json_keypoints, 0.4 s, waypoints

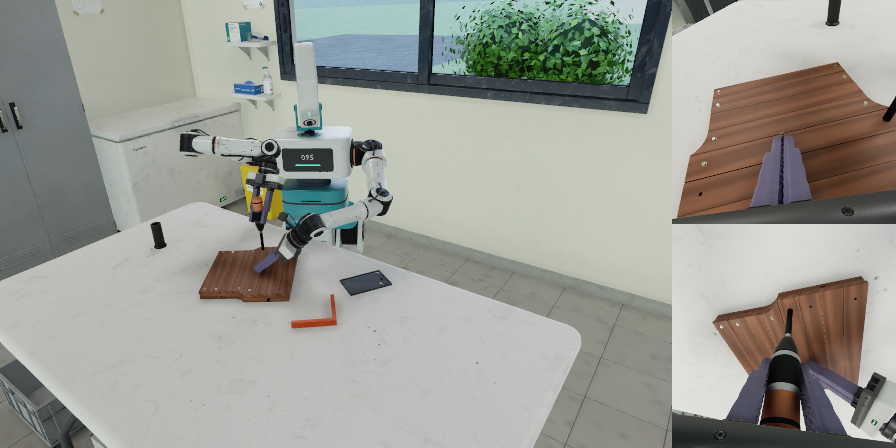R 435 -133 159, 52 -14 -84, 26 96 0, 36. L 576 -100 48, -1 -77 -64, -100 1 0, 2. Base. Camera 1914 384 875, -89 -14 -44, -14 99 -4
{"right": {"points": [372.1, -116.3, 259.9, 427.3, -160.6, 159.0, 442.1, -106.4, 158.9]}, "left": {"points": [576.4, -7.3, 124.2, 564.8, -99.7, 47.7, 586.6, -99.8, 47.7]}, "base": [0.0, 0.0, 0.000]}

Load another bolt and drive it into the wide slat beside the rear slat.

{"right": {"points": [372.3, -116.8, 257.2, 432.0, -143.2, 156.0, 437.3, -124.0, 156.1]}, "left": {"points": [577.4, -6.9, 121.1, 566.8, -99.0, 44.3, 586.8, -99.1, 44.3]}}
